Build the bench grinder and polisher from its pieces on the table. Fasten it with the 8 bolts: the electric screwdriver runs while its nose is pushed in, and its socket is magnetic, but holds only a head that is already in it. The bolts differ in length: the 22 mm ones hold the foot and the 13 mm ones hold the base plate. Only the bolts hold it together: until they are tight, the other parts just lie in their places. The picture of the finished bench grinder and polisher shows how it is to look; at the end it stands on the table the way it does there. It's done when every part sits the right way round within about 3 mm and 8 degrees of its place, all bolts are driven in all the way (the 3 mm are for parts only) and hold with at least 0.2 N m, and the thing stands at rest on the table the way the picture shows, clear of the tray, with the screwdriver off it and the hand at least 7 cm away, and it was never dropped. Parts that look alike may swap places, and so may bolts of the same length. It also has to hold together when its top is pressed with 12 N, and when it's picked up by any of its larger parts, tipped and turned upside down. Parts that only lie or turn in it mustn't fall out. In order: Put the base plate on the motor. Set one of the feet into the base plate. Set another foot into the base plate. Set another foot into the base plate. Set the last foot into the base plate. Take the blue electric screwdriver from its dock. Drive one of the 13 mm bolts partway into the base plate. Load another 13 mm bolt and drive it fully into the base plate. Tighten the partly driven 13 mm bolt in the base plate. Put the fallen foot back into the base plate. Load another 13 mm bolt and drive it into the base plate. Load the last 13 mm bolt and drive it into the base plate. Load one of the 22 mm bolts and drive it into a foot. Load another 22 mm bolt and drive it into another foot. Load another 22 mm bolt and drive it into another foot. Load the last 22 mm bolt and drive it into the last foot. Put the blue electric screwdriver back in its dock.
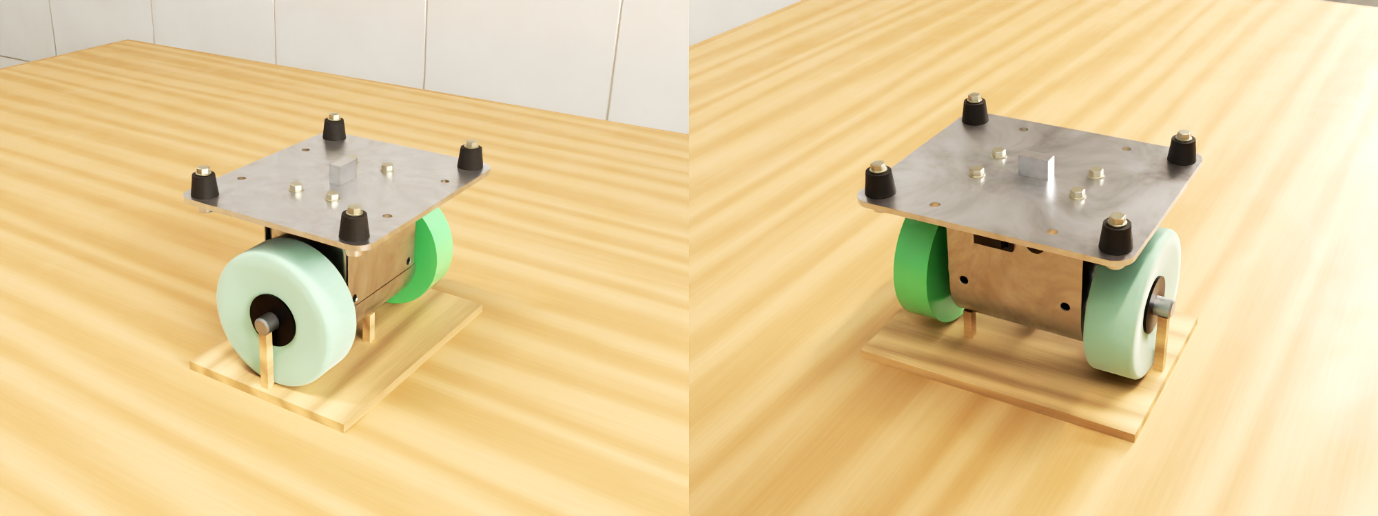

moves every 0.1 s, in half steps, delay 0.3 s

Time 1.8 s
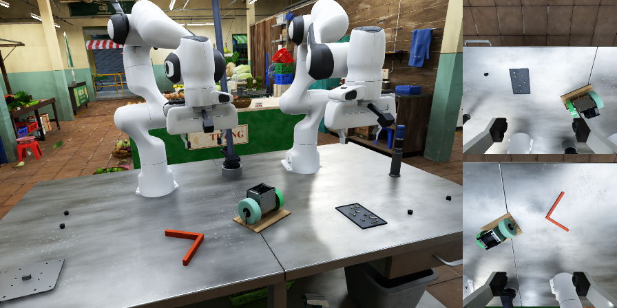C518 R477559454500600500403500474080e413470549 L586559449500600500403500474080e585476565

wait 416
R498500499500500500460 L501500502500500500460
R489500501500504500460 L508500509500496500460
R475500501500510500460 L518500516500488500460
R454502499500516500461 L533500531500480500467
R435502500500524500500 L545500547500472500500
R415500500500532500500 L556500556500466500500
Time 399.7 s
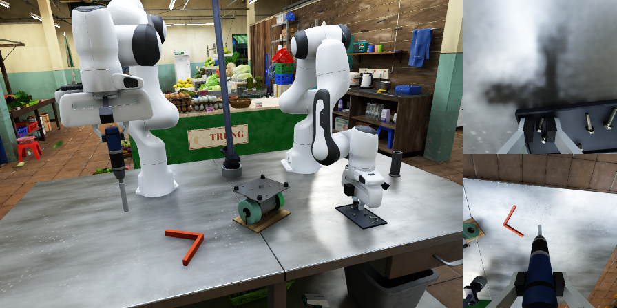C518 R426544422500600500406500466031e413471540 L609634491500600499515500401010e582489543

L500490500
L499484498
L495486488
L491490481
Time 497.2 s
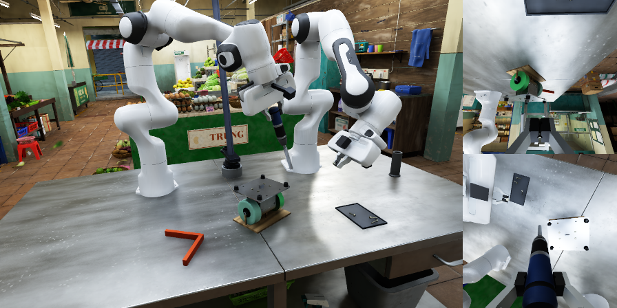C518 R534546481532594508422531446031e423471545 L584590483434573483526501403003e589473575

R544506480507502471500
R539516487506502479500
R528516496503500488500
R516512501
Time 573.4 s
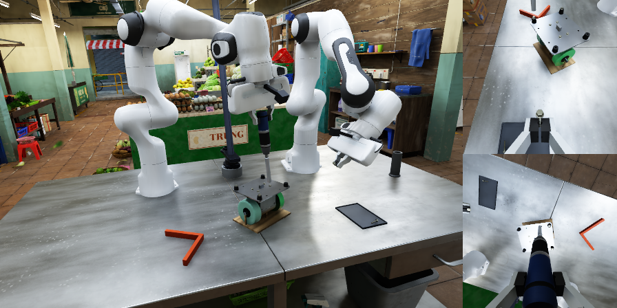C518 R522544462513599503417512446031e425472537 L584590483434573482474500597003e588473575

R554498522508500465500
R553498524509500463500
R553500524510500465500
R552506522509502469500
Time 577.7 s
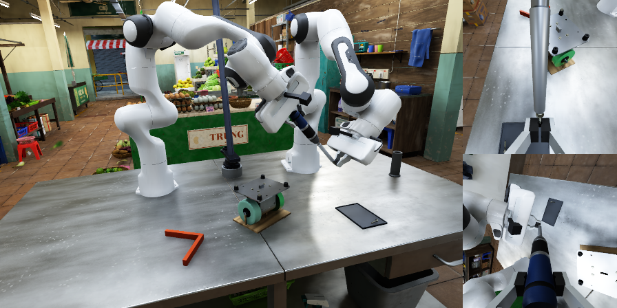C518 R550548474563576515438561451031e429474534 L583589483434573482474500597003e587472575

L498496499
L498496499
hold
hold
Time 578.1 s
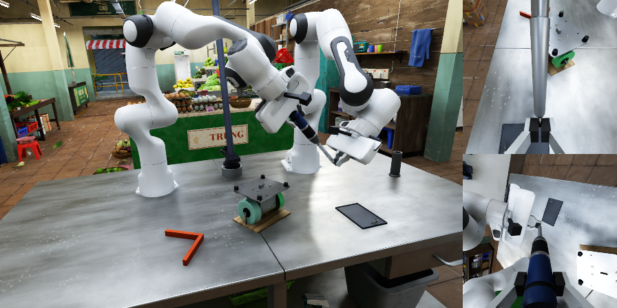C518 R550548474563576515438561451031e429474534 L582589483434573482474500597003e587472576

L498498499
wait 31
L498496499
L496494499
L494492498
L492492498
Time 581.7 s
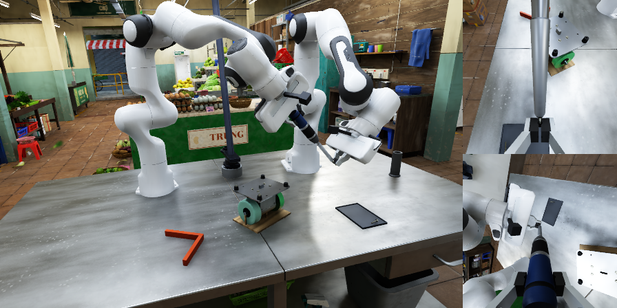C518 R549547474563576516438561451031e429474535 L582588483434573482474500597003e586472576

L492492498
hold
L496496499
hold
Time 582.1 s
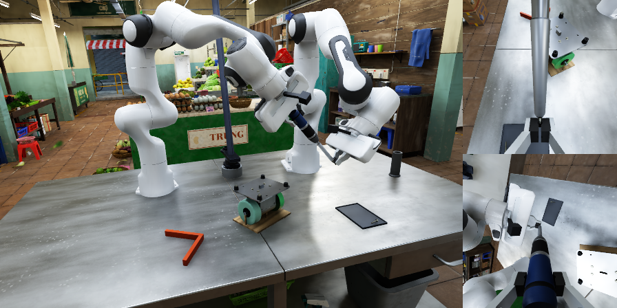C518 R549547474563576516438561451031e429473535 L582587482434573482474500596003e586472577

R503498503 L498500499
hold
R500500500500500500500 L500500500500500500500
hold
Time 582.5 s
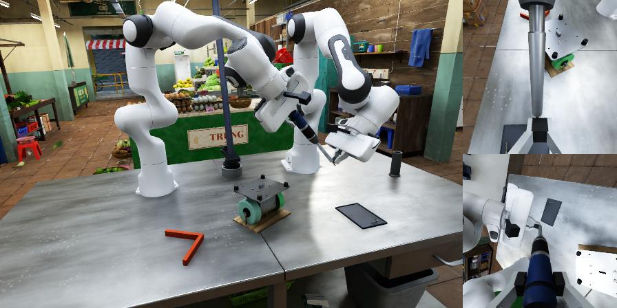C518 R549547473562577515437560451031e429473535 L581587482434573482474500597000e585472577

hold
hold
R500498500
hold
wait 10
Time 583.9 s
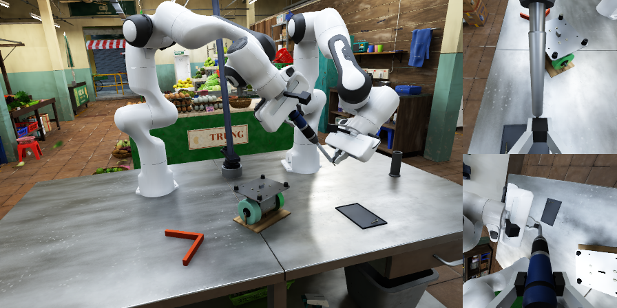C518 R549547473562577515437560451031e429473535 L581587482434573482474500597000e585472577

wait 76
L500500500500500500515
hold
hold
hold
hold
hold
R498496499 L504496501
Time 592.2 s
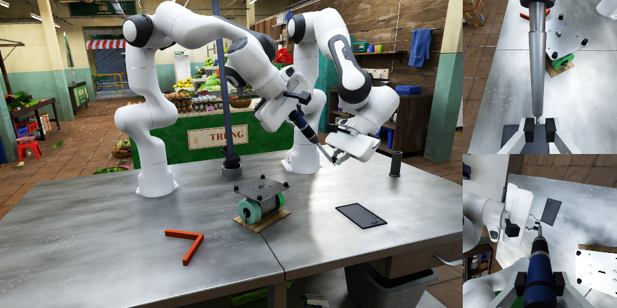C518 R549547473562577515437560451031e429473535 L581587482434573482474500597015e585472577

R492490498 L510488503
R482482503499500502500 L522486502501500496500
R469476514497500510500 L542488498505498489500
R462478528494500519500 L553506491510496482500
R461486541492500527500 L552534480512494474500
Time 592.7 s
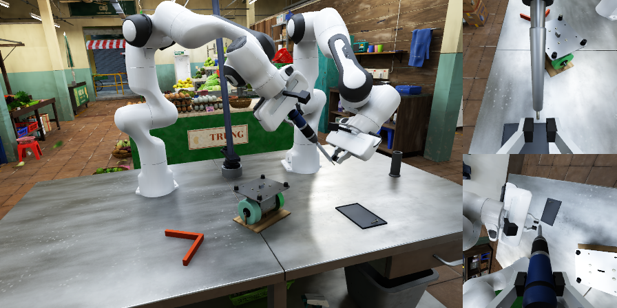C518 R548546473562577515437560451031e429473535 L583585483434573482474500597015e585472578

R462496551492500533500 L545558474513492469500
R461496553492500535500 L545566469515490465500
R459496555492498533500 L543566467515490463500
R459494555492498533500 L543564467513490462500
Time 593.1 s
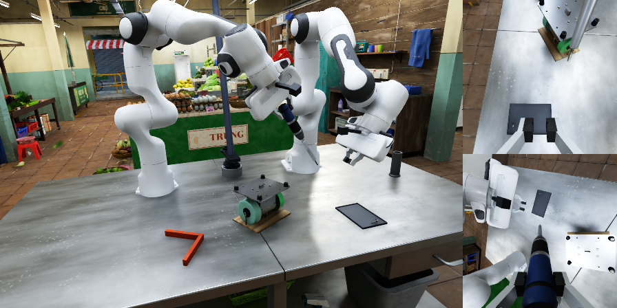C518 R540543480549587511428547449031e424471543 L593589480446583486471497596015e588472576

R461494555492500535500 L543564467511490464500
R461494555492500535500 L545566467509490463500
R462504549493500531500 L543570467509492463500
R469518543495500525500 L540578470508492465500
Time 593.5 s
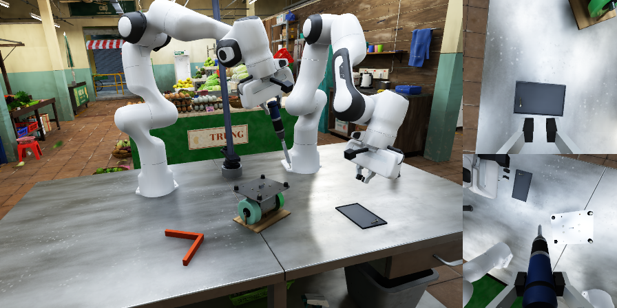C518 R531542492525597505419524446031e419471551 L603602473470595493463495593015e598477565

R479528529499500518500 L532584476508492473500
R492526514499498510500 L519580487503496482500
R499518504 L508564494
R502506501500500500500 L501544498499500496500
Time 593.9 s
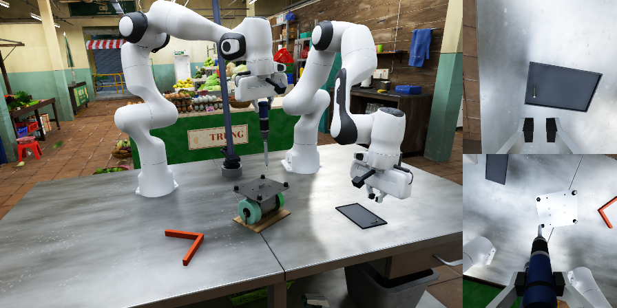C518 R524544501504600499416503446031e417471557 L612618466494600499456499590015e603485552

R500500500 L500526500
hold
L500504500
hold
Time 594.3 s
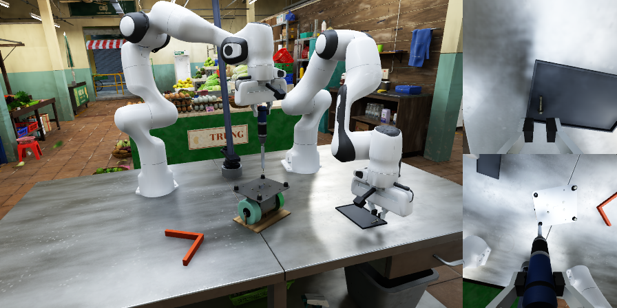C518 R524548502501600499416501446031e418471556 L614630465500600500455500589015e605493542

hold
hold
hold
hold
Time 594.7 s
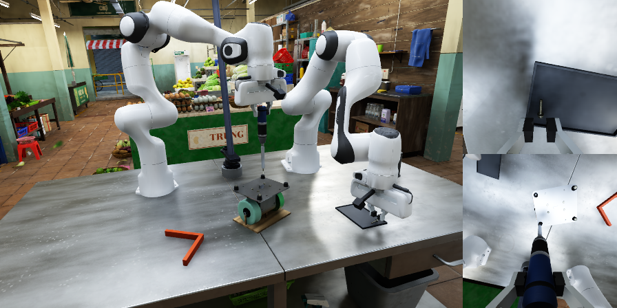C518 R523548502502600499416501446031e418471556 L614631465500600500455500589015e605494541

hold
hold
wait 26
R498500499 L501504502
R496504499 L501508502
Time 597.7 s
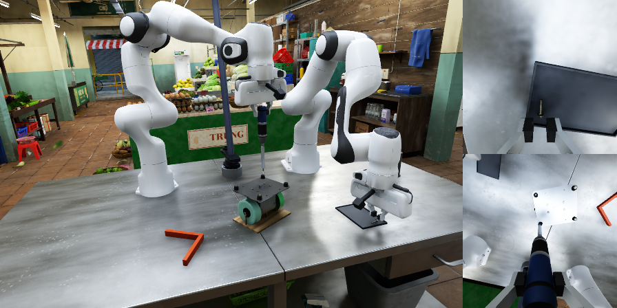C518 R523548502502600499416501446031e418471556 L614630465500600500455500589015e605494541

R497504497 L499510502502500501500
R500504500 L498506499
R500504500 L500504500
R500504500 L500504500
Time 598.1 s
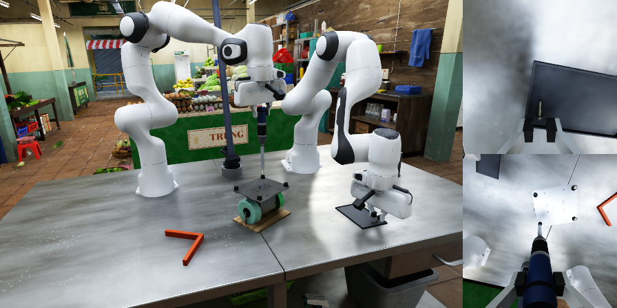C518 R523548502502600499416501445031e418471556 L614632465500600500455500589015e605494540

R500504500 L500504500
hold
L499502502
L496502505
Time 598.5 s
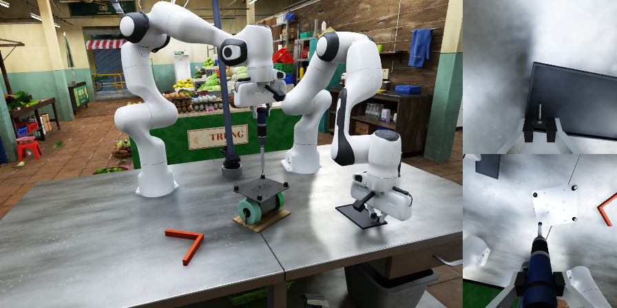C518 R523549502502600499416501445031e418471556 L614633465500600500455500589015e605495540

L496500507
L496500505
L499500504
L499504502
